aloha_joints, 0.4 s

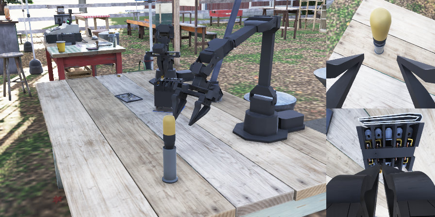R joints 66 41 37 -2 97 -165, 288 35 178, 7 8 -99, -78 63 0, 2. L joints -21 -2 108 1 42 -2, 475 627 174, 50 17 -85, 34 -94 1, 61. Camera 897 1484 525, -36 -88 -31, -92 39 -2
[-0.369, -0.038, 1.889, 0.026, 0.734, -0.032, 0.93, 1.158, 0.711, 0.646, -0.031, 1.688, -2.882, 0.03]

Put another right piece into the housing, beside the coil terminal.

[-0.369, -0.038, 1.889, 0.026, 0.734, -0.032, 0.93, 1.158, 0.715, 0.690, -0.024, 1.648, -2.885, 0.00]
